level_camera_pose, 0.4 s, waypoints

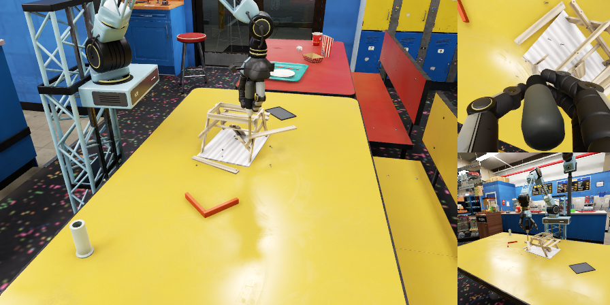R 87 486 1220, -6 100 1, -31 -2 95, 24, tips 0 -21 175, 30 20 177, 0 26 178, -30 95 176. Base. Camera 729, 0 49 87, 100 1 0
R522621555494600501469498595024t500500500i500500500m500500500r500500500 B500500500

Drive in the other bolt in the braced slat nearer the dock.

R521621556494600499444498583009t500524490i500481492m500478492
